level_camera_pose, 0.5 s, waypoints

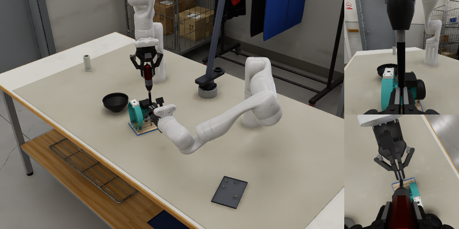R -129 756 1496, 0 100 0, -99 0 -17, 30. L -119 929 1476, -41 12 91, 91 0 41, 2. Camera 1095, -2 54 84, 100 4 0
R468689624500600500401500483030 L470732619459512591591500541002

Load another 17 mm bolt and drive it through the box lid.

R468689624500600500402500482019 L470732619459512590591500541000
